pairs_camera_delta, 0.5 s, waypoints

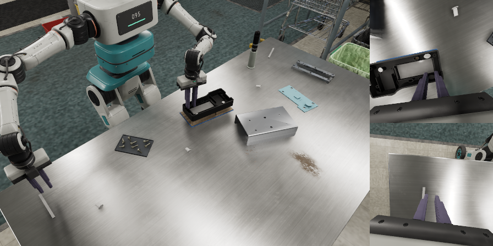R -514 234 1072, 2 66 75, 78 -48 40, 22. L 27 -89 1400, -3 72 69, -89 30 -34, 21. Base. Camera 1745, 1 -71 -70

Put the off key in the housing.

R: position x=-19 y=+17 z=-10 rotation rx=-4.4 ry=-3.2 rz=-1.0 | L: position x=+0 y=+1 z=+1 rotation rx=+0.1 ry=+0.0 rz=-0.1 grip=+15 | base forward=+0 left=+0 turn_left=+0.0
